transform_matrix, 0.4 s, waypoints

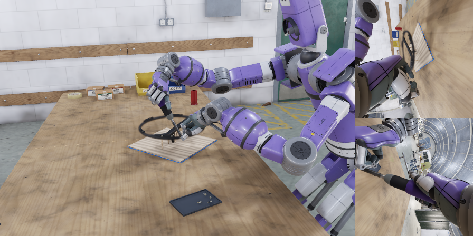R 717 10 284, 65 25 -72, -16 97 19, 0, tips 66 95 79, 21 39 85, 5 31 72, -11 25 54. L 606 19 156, 76 -15 -63, 26 96 9, 4, tips 17 -33 106, 18 -60 108, 6 -43 74, -10 -40 66. Base. Camera 775 1213 646, -13 -94 -32, -99 15 -4
right matrix: -0.747 -0.157 0.646 0.717 0.008 0.969 0.245 0.010 -0.665 0.189 -0.723 0.284; gripper: 0.000; thumb: 0.066 0.095 0.079; index: 0.021 0.039 0.085; middle: 0.005 0.031 0.072; ring: -0.011 0.025 0.054
left matrix: -0.592 0.264 0.761 0.606 0.232 0.961 -0.153 0.019 -0.772 0.086 -0.630 0.156; gripper: 0.004; thumb: 0.017 -0.033 0.106; index: 0.018 -0.060 0.108; middle: 0.006 -0.043 0.074; ring: -0.010 -0.040 0.066
base: 0.000 0.000 0.000

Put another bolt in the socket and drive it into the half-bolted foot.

right matrix: -0.750 -0.156 0.642 0.718 0.008 0.970 0.245 0.009 -0.661 0.189 -0.726 0.290; thumb: 0.064 0.096 0.080; index: 0.021 0.038 0.078; middle: 0.005 0.033 0.063; ring: -0.011 0.029 0.051
left matrix: -0.592 0.265 0.762 0.601 0.232 0.960 -0.153 0.020 -0.772 0.086 -0.630 0.159; gripper: 0.003; index: 0.017 -0.061 0.108; ring: -0.010 -0.040 0.065
